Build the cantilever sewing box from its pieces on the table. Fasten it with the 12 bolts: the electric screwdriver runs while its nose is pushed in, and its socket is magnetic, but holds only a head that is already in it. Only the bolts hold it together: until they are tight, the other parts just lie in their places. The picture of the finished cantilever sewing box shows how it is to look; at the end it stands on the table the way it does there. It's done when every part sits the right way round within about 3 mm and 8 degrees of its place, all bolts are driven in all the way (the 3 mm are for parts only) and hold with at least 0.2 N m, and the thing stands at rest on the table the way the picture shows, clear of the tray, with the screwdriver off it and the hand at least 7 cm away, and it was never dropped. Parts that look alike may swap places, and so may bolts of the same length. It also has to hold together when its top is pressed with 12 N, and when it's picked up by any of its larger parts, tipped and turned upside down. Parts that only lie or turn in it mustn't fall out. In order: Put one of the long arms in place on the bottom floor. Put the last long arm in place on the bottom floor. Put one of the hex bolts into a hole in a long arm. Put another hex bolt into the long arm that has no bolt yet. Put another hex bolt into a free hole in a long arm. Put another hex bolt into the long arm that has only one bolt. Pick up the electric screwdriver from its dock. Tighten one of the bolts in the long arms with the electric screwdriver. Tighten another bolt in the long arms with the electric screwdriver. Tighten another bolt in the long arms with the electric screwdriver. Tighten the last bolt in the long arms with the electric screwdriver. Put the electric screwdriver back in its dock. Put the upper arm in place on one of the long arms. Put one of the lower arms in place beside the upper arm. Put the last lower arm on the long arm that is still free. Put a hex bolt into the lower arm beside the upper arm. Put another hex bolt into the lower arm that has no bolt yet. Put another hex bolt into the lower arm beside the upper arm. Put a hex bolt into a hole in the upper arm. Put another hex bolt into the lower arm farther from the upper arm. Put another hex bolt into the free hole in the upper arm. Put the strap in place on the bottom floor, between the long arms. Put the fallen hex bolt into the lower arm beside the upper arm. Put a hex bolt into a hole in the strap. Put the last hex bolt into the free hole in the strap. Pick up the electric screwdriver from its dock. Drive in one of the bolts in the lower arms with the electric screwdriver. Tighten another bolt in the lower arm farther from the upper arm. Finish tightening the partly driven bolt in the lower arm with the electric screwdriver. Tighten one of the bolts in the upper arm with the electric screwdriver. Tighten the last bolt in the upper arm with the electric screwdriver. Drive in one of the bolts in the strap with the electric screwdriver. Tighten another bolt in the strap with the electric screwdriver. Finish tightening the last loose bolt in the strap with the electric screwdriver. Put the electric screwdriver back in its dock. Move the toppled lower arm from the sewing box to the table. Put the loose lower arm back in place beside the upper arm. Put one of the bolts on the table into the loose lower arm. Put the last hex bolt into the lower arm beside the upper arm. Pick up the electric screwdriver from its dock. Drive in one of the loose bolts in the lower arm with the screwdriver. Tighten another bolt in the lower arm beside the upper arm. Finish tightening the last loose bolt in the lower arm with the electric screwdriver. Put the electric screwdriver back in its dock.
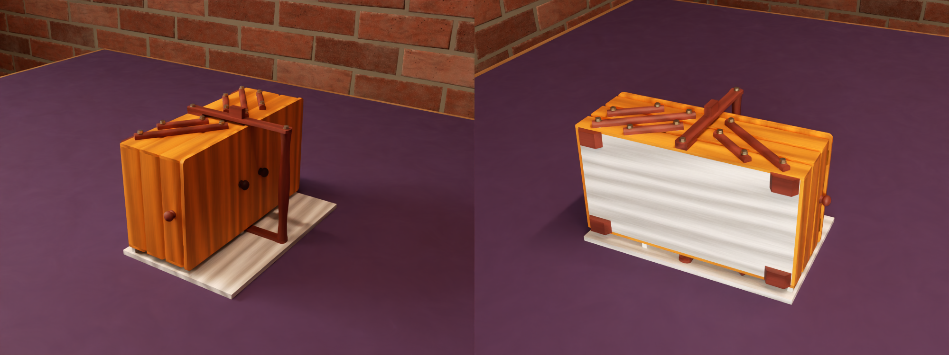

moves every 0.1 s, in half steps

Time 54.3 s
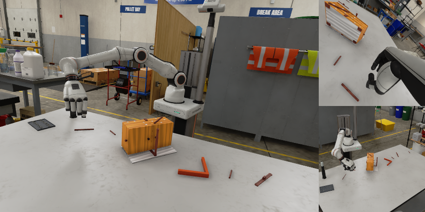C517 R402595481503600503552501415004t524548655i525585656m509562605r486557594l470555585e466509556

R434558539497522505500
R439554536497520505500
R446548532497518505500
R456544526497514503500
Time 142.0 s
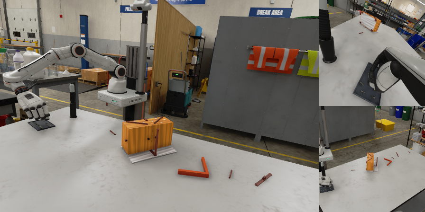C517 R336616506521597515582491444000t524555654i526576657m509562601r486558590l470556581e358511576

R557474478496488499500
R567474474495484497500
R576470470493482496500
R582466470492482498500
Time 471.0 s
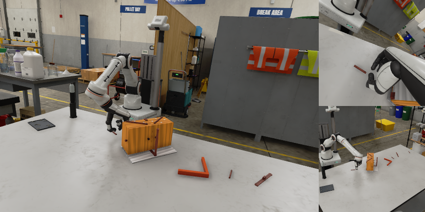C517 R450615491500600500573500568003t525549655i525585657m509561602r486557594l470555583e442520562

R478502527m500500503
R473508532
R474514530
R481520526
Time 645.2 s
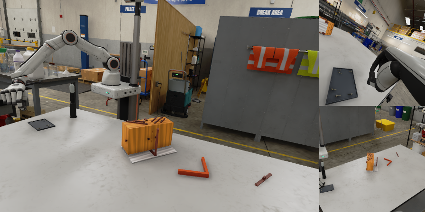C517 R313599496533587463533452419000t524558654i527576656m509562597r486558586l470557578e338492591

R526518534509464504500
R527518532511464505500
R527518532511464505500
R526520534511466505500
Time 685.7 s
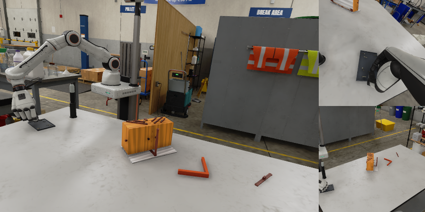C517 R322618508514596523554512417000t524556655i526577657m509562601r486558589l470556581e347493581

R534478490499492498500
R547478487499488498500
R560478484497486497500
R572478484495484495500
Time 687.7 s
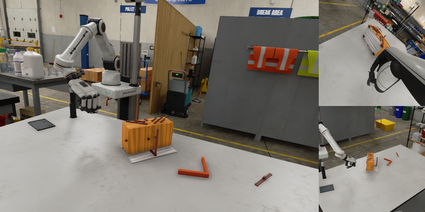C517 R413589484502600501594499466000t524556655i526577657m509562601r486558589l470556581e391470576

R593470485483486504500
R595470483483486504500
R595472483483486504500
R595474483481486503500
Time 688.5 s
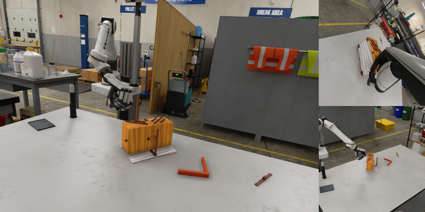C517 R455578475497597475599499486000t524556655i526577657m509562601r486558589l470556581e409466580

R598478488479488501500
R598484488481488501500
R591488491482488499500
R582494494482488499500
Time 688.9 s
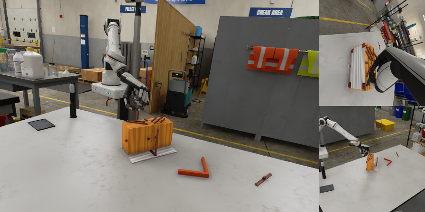C517 R479575471499592461600500497000t524556655i526577657m509562601r486558589l470556581e418467581

R571498496484490500500
R562504500488492499500
R547512502490494497500
R530516504492496498500
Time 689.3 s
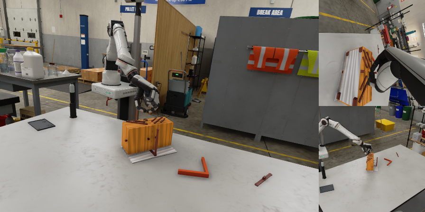C517 R491576470501588453600500502000t524556655i526577657m509562601r486558589l470556581e423470580

R515518504496498499500
R504518501
R499512502
R498502501
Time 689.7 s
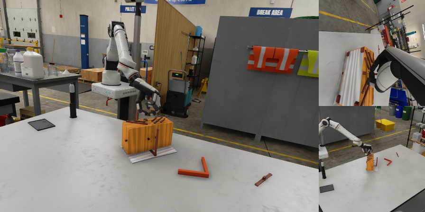C517 R493580470501588452600500503000t524556655i526577657m509562601r486558589l470556581e425471579

hold
hold
hold
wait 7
R508498500
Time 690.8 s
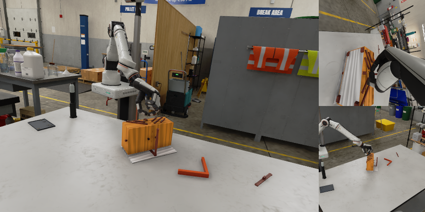C517 R493580470501588452600500503000t524556655i526577657m509562601r486558589l470556581e425471579

R517500496
R524504494
R525506492
R520504495
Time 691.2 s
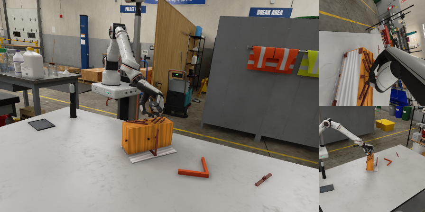C517 R498581468501588453600500503000t524556655i526577657m509562601r486558589l470556581e427474577

R513504497
R509504498
R504502499
hold
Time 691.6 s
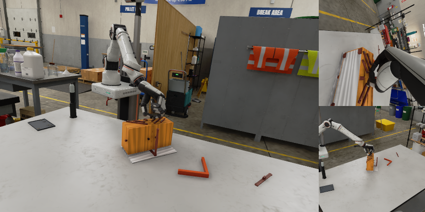C517 R500582467501588452600500503000t524556655i526577657m509562601r486558589l470556581e428476576

R499498502
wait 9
R499500502
hold
R499502502
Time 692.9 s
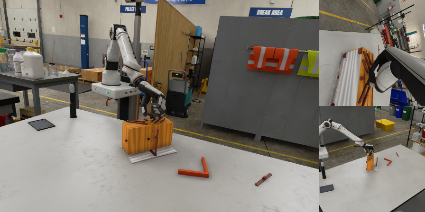C517 R500582467501588452600500503000t524556655i526577657m509562601r486558589l470556581e428476576

hold
R499500502
R500498500
R500498500498500499500
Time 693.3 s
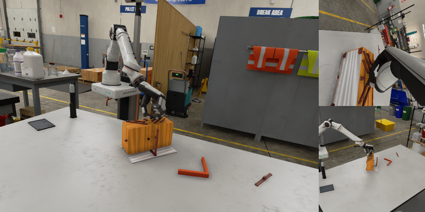C517 R500583467501588452600500503000t524556655i526577657m509562601r486558589l470556581e429476576

R499498502496500499500
R499498504494500500500
R499498504494500500500
R499498504492500500500
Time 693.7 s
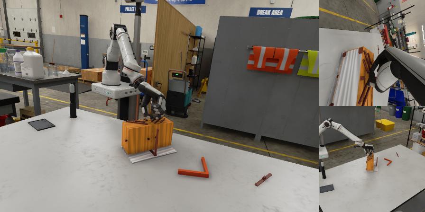C517 R500583467501586449600500503000t524556655i526577657m509562601r486558589l470556580e429475577

R498498506490500499500
R497498505490500499500
R497498503492500500500
R499498504492498500500
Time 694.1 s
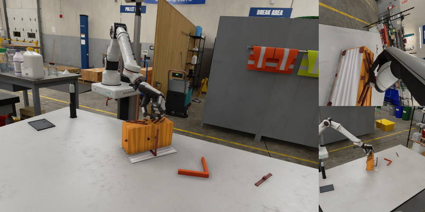C517 R500583467502582443600500503000t524557655i526577656m509562601r486558589l470556580e428473579

R501498504492500500500
R499498504492500500500
R499498504492500500500
R499498502494500500500
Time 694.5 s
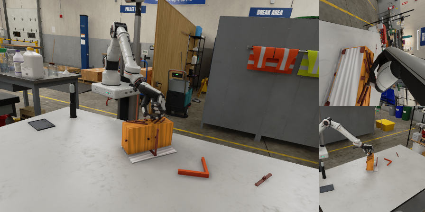C517 R500583467502579438600500503000t524557654i526577656m509562601r486558589l470556580e428472580

R499498502494500500500
R499498504492500500500
R498498506492500498500
R499498504494500498500
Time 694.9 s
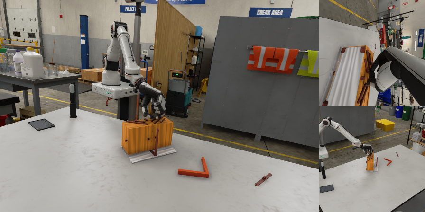C517 R500582467502575434600500503000t524557654i526577656m509562601r486558589l470557580e429471581

R499500504494500500500
R499498504494500500500
R499498504494500500500
R499498504494500500500
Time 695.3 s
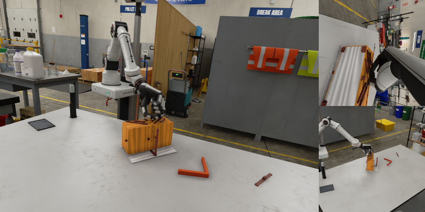C517 R500582467502573432600500503000t524557654i526577656m509562601r486558589l470557580e429471581

R501498504494500500500
R499496502494500498500
R499498504494500498500i500499500
R497500503492500500500
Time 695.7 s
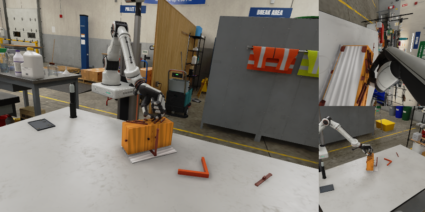C517 R500582468502569428600500503000t524557654i526576656m509562601r486558589l470557580e429470582

R499500504492500500500
R499498504492500500500
R499498504492500500500
R497500503492500500500
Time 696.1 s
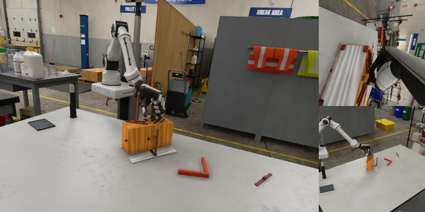C517 R500582468502565424600500503000t524557654i526576656m509562601r486558589l470557580e429470583

R497500503492500500500
R499500504492500500500
R499498504492500500500
R499498504492500500500
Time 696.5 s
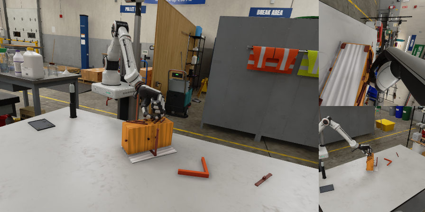C517 R500582468502560420600500503000t524557654i526576656m509562601r486558589l470557580e430470583

R499500504490500499500
R499500504488500499500
R498500506487500501500
hold
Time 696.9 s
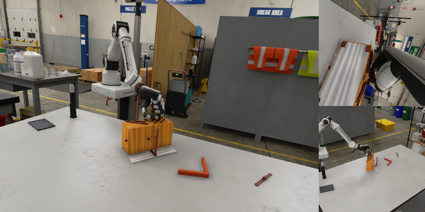C517 R500582468502554416600500503000t524557654i526576656m509562601r486558589l470557580e430470583

R499500502496500501500
R500498500498500499500
R499498502
hold
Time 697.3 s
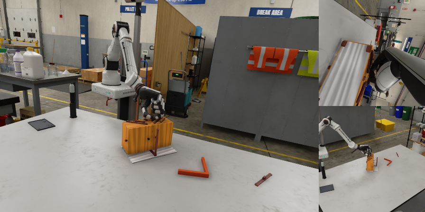C517 R500582468502552415600500503000t524557654i526576656m509562601r486558589l470557580e431470583

hold
Rt500501500m500500499
Rm500500498r500500499
Rl500500499
Ri500499499r500500498
hold
hold
Ri500499500m500500499
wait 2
Rt500499500i500501500m500500503r500500502l500500502
Rt500496500i499504500m499500506r500500503
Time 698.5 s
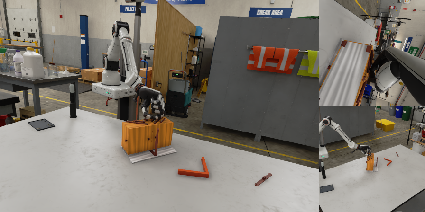C517 R500582468502552415600500503000t524557654i526576656m509562600r486558589l470556580e431470583

Rt500495500i499505500m499500507l500499502
Rm500500503r499500503l500500503
Rm500500502r499500503
Rr500500503l500500502
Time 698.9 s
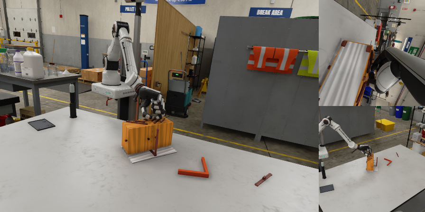C517 R500582468502552415600500503000t524553654i526581656m509562605r485558592l470556584e431470583

R498496506r500499502l500499501
R498494508
R497492510
R498492508
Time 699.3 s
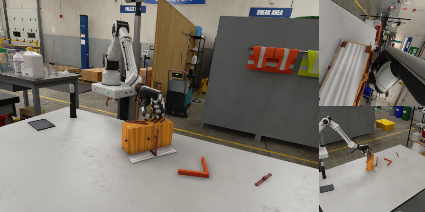C517 R500581469502552415600500503000t524553654i526581656m509562606r486557594l470555584e430469584

R500494508
R500492506506500500500
R499488502518500501500
R498484493529500499500
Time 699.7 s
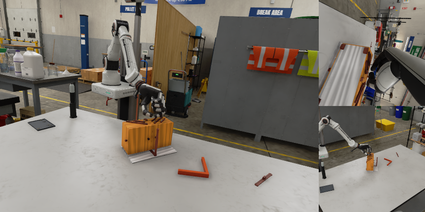C517 R500580470502559420600500503000t524553654i526581656m509562606r486557594l470555584e430468585

R497482487534504494500
R502474478531506493500
R510468476526500494500
R514474487523490498500
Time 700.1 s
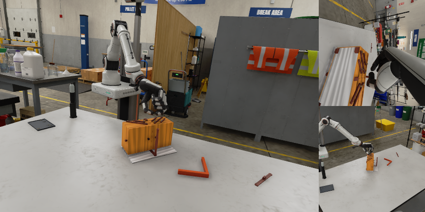C517 R502576466504574433600496502000t524553654i526581656m509562606r486557594l470555584e428469583

R504490499528484505500
R484510506535486515500
R477514509547504510500
R486504505549514502500
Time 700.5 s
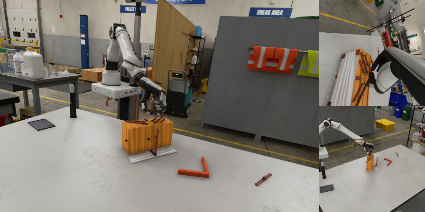C517 R500577468502590457600501505000t524553654i526581656m509562606r486557594l470555584e428474577

R496496501544510499500
R496494499533502500500
R498496499516500500500
hold
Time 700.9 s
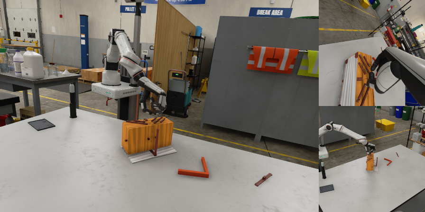C517 R499577468501597475600500503000t524553654i526581656m509562606r486557594l470555584e428483570

hold
hold
hold
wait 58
R495496503499502496500t500496500i499504500
